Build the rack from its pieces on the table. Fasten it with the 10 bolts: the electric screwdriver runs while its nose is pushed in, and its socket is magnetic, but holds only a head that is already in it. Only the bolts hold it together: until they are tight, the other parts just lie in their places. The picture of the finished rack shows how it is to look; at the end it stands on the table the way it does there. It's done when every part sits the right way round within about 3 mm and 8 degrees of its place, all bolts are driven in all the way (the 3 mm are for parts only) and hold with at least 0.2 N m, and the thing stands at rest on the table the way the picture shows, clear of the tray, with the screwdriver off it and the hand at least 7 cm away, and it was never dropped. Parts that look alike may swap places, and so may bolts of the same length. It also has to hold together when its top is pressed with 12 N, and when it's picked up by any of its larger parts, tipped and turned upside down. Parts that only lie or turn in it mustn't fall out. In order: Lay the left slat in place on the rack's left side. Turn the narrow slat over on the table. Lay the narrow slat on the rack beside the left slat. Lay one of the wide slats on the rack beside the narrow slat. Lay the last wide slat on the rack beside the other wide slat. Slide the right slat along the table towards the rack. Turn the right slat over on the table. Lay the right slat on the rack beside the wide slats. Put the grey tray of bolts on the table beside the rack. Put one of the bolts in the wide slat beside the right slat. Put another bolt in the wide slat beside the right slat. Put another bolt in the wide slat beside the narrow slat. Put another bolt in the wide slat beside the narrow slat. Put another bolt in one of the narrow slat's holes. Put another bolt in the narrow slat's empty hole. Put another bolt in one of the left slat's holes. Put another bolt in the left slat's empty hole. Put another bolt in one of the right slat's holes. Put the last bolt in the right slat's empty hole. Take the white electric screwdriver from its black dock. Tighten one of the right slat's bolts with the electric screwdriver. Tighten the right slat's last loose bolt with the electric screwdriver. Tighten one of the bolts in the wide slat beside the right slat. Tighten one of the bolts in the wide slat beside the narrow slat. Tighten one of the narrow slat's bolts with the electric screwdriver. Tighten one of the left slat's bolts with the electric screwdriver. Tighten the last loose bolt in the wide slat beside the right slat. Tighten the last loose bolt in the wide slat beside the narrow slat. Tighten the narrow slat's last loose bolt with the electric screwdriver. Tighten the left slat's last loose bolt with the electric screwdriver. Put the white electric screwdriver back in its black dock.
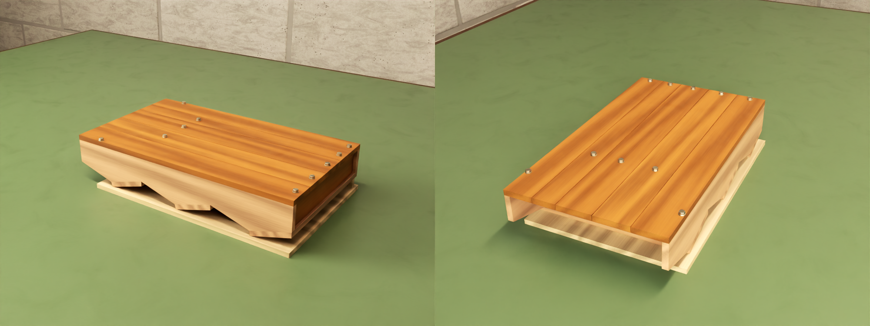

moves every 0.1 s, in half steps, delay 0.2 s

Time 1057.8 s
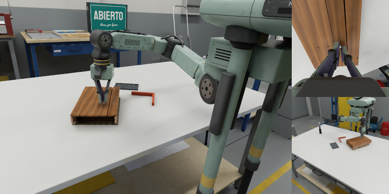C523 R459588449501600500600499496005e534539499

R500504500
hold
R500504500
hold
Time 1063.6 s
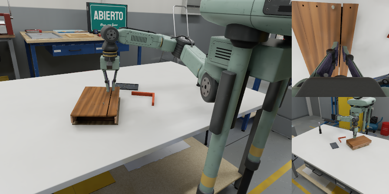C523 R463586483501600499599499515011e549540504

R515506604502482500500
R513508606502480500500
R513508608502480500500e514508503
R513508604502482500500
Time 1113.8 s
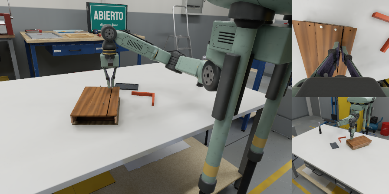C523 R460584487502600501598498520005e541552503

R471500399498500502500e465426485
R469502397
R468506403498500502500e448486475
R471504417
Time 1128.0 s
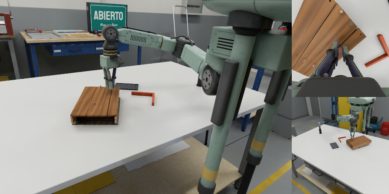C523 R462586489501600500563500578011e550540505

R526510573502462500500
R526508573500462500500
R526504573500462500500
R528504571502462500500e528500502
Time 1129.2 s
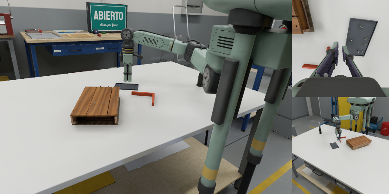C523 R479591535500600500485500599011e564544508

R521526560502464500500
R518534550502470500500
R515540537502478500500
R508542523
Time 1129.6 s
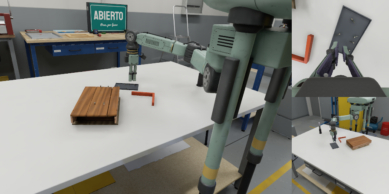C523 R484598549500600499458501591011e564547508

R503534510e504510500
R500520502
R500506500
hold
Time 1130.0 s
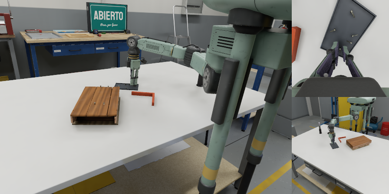C523 R485604551500600500456500590011e564550508

hold
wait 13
R500502500
R500508500500506500500
R500514498500508500500
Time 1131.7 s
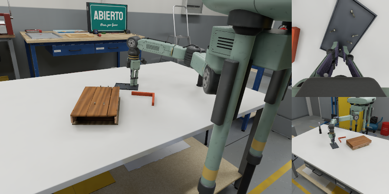C523 R485604551500600500456500590011e564550508

R500516498
R500512500
hold
R500502500500500500494
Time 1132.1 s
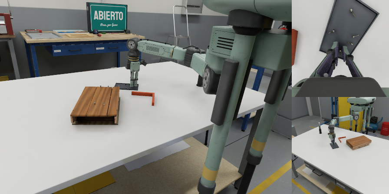C523 R485607551500600500459500591011e564551508

R500502500500500500494
R500502500500500500495
hold
hold
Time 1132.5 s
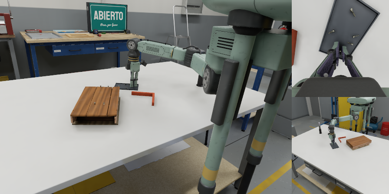C523 R485607551500600500459500591007e564552508

hold
hold
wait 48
Re412720450
hold
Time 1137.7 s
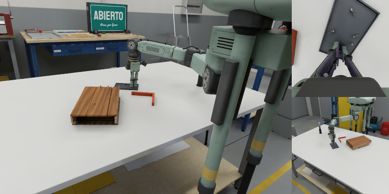C523 R485607551500600500459500591006e564552508

hold
R538524505494514495500
R518512502
hold
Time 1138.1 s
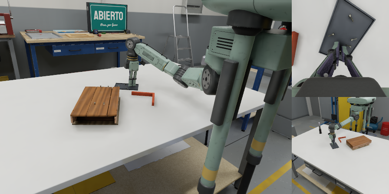C523 R485607551499600499459500591006e553579502

hold
hold
hold
hold
hold
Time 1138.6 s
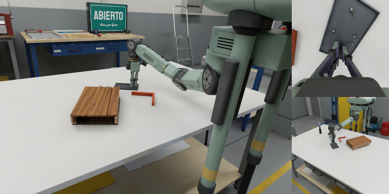C523 R485607551500600500460500592006e553579502

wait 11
R500496500
R498482498e506482505
R497468492500496500500e509470511
R494462479500486500500e513466513
R487464465498474500500e513468511
R478464448498466500500e511468509
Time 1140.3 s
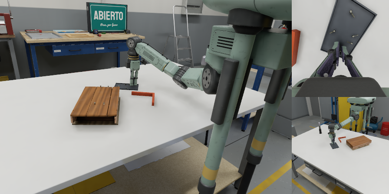C523 R485602550500600500458500591006e555574503

R474468435498464500500e509468509
R472476431498462500500e509466509
R474482431498462500500e509462509
R474482431498462500500e507456509
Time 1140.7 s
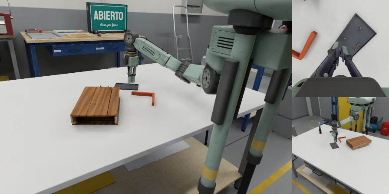C523 R480596538500600500437500578006e557567505

R474482431498462500500e503450508
R474482433498462500500e499446506
R472482433498462500500e496440504
R474482433498460500500e492438501
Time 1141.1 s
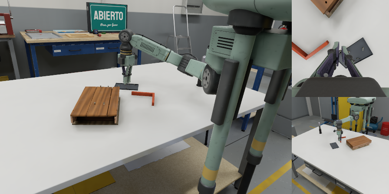C523 R475592524501600500419501558006e558557507

R474482433498460500500e490438499
R474480431498460500500e486438497
R472482429498462500500e480448494
R472484431498464500500e477454492
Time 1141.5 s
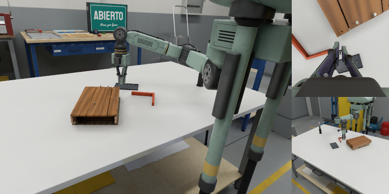C523 R469588510502600500405502533006e556544507

R474484433498464500500e471466489
R475488438498462500500
R478502450498466500500
R485518467498478500500
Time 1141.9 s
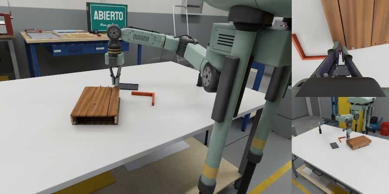C523 R464585496502600500400502506006e550537505

R492526481498488500500
R497526494
R500520500
Re504498500
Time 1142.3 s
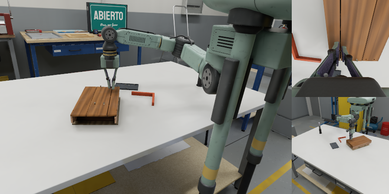C523 R461588489503600499400503491006e547540505

hold
hold
R500500500
hold
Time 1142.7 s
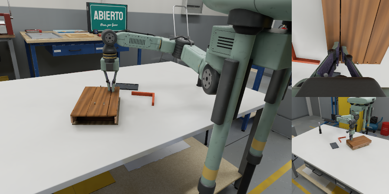C523 R461590489503600499400503491006e548540505

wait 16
R502502500
hold
R502502500500500500505
R500500500
hold
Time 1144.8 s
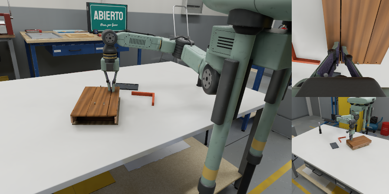C523 R461591489503600499400503491006e548540505

hold
hold
R500500502
R499500506
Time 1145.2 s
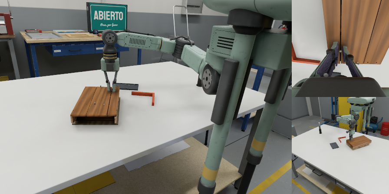C523 R461591489503600499400503491011e548540505

R499500506
R500500504
hold
hold
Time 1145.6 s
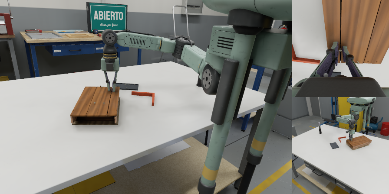C523 R461591490503600499400503491011e548540505

hold
Re482594498
hold
hold
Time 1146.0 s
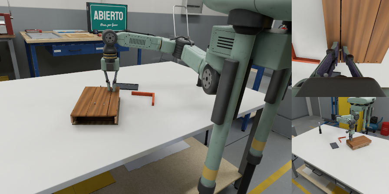C523 R461590491503600499400503491011e547547505

hold
hold
hold
hold
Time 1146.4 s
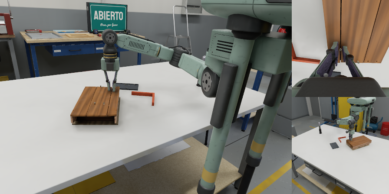C523 R461590490503600499400502491011e546552505

hold
hold
hold
hold
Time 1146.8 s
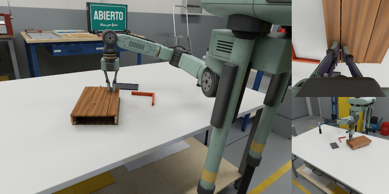C523 R461591490503600499400503491011e546552505

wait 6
R500502500
R500504500
R500504500
R500504500
R500504500
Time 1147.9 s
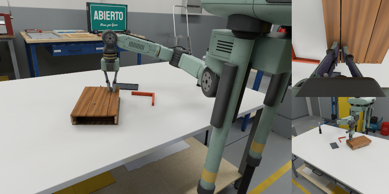C523 R461591490503600499400503491011e546552505

hold
hold
hold
Re492534497
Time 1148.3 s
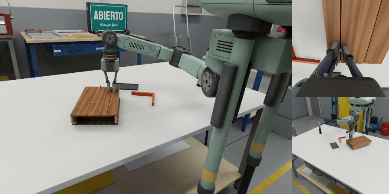C523 R461591490503600499400503491011e546552505

hold
hold
hold
hold
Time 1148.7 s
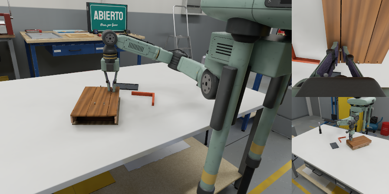C523 R461591490503600499400503491011e545556505

hold
hold
hold
hold
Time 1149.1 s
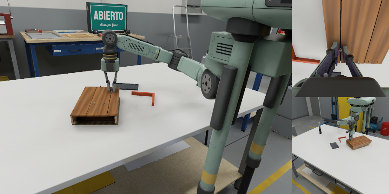C523 R461591490503600499400503491011e545556505

hold
hold
hold
hold
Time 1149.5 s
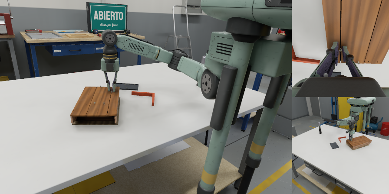C523 R461591490503600499400503491011e545556505

hold
R500504500500500500496
hold
hold
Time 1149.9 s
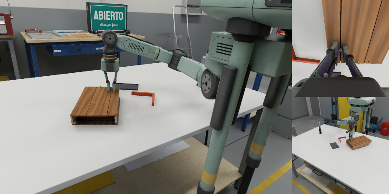C523 R461591490503600500400503491011e545556505

hold
hold
hold
hold
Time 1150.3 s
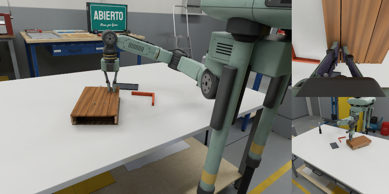C523 R461591490503600500400503491010e545556505

R500502500498500500497
hold
hold
hold
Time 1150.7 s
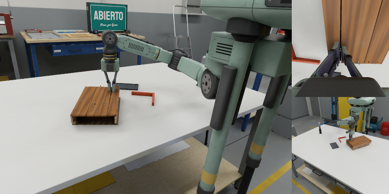C523 R461591491503600499400503491005e545556505

hold
hold
R498500500
R498496500
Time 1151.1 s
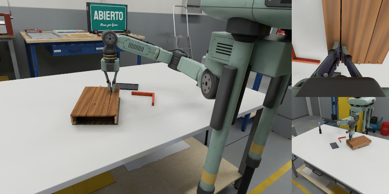C523 R461591491503600499400503491005e545556505

R500492500
R500486500
R500484500
R500484498
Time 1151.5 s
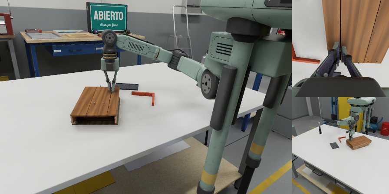C523 R461590491503600499400503491005e544556505

R500488498
R500494500
hold
hold
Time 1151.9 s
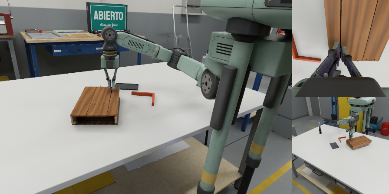C523 R461587490503600499400503491005e544555505

Re481556492
hold
R500504500500500500500
hold
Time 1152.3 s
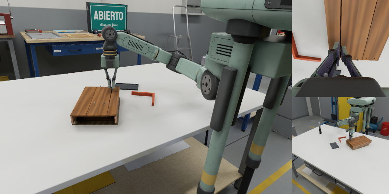C523 R461588490503600498400503491005e541562504

hold
hold
hold
hold
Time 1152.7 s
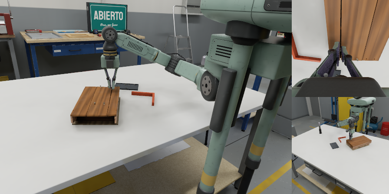C523 R461587490503600499400503491005e542562504

hold
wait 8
R496496502
R488484503e496468502
R473478510e490442499
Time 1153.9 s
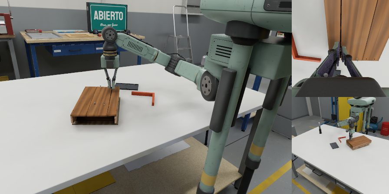C523 R461587491503600499400503491005e541561504

R450480520500500502500e477428492
R429486526e461424483
R415498531502500504500e446430473
R417502531
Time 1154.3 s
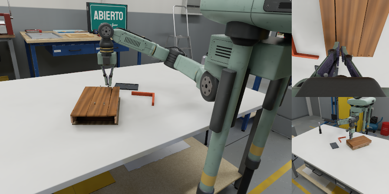C523 R453583493502600499400502491005e536547502

R434508524e450482474
R459516514502500504500
R479518506
R494518501
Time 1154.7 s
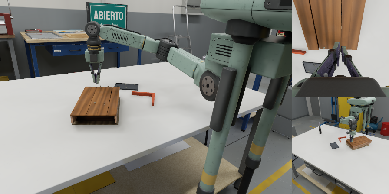C523 R438584499501600499400501491005e525542496

R498510500
hold
hold
hold
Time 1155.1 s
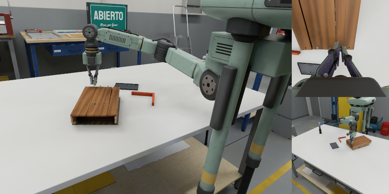C523 R437587499500600500400500491005e525543496

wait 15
R500500500500500498500
R500502500
R500504500500500496500
hold
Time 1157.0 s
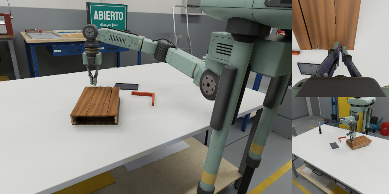C523 R437587499500600500400500491005e525543496

R500504500
hold
R500504500
hold
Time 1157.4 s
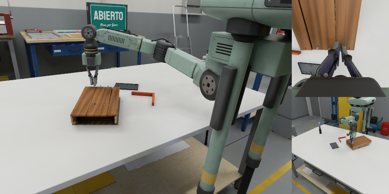C523 R437588499502600500400502491005e524543496

R500504500
hold
R502504500
hold
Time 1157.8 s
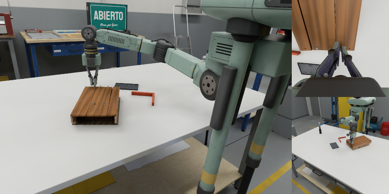C523 R436588499502600500400502491005e524544496

R500504500
R500502500
R502502500
R502502500
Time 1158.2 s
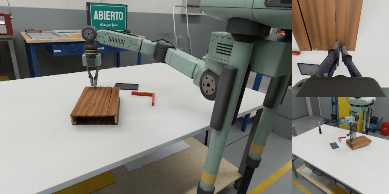C523 R437589499502600500400502491005e524544496

hold
R500504500
R500504500
hold
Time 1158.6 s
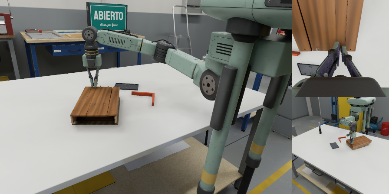C523 R437589499502600500400502491005e525544496

hold
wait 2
Re467616483
hold
hold
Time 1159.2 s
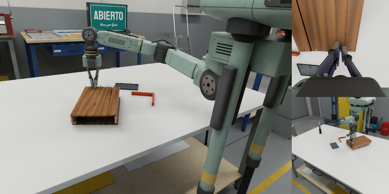C523 R437589499502600500400502491005e523551496

hold
hold
hold
hold
